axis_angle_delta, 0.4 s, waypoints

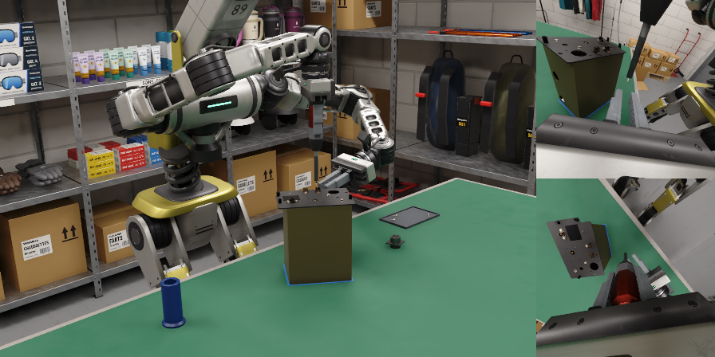R 336 117 1077, 0 0 -100, -85 52 0, 33. L 337 149 922, -7 -96 -25, -100 7 4, 13. Base. Camera 1397 -947 1420, -73 62 -30, 66 75 -4

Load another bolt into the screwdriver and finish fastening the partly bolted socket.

right position: 1.7 -3.4 1.9; rotation: 0.00 0.00 -1.00 24.8; gripper: 2.3
left position: 0.5 5.3 -1.7; rotation: 0.60 0.73 0.33 24.3; gripper: 1.6
base: 0.0 0.0 0.0
